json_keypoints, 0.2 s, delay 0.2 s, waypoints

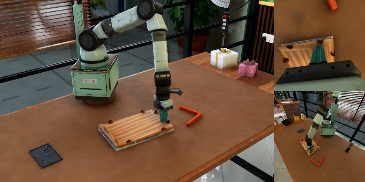R 400 -262 46, 4 3 -100, 63 -77 0, 1. Camera 485 -1601 875, -14 88 -45, 99 15 -2
{"arm": {"points": [395.4, -266.3, 166.2, 393.9, -254.5, 46.4, 406.8, -270.4, 46.4]}}

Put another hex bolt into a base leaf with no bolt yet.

{"arm": {"points": [387.9, -270.5, 188.0, 384.9, -256.8, 68.2, 400.8, -276.4, 68.2]}}
